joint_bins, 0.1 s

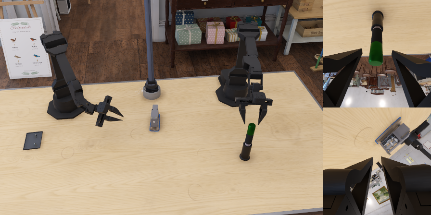R joints 28 0 135 84 48 -82, 303 -170 107, 2 85 -53, -73 37 57, 15. L joints 10 -2 102 -1 51 1, 496 394 200, 48 -8 -87, 16 99 0, 56. Camera 1480 -94 1152, -76 8 -64, 10 99 0

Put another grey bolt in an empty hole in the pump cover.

120 123 132 117 128 154 59 128 128 128 128 128 128 216
